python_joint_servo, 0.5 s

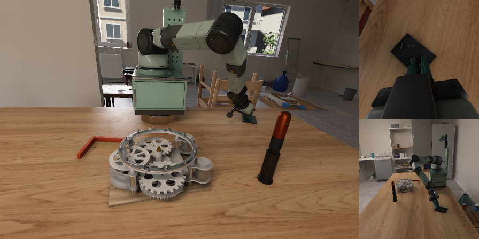R joints -35 79 44 110 9 -18 -85, 67 497 781, -29 60 -75, 90 44 0, 14. Camera 930 -52 1158, -90 16 -40, 15 99 6
arm.servo_j([-0.610, 1.373, 0.771, 1.924, 0.165, -0.314, -1.477])
arm.gripper.move(0.014)

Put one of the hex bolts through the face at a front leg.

arm.servo_j([-0.610, 1.369, 0.771, 1.926, 0.167, -0.313, -1.476])
arm.gripper.move(0.000)
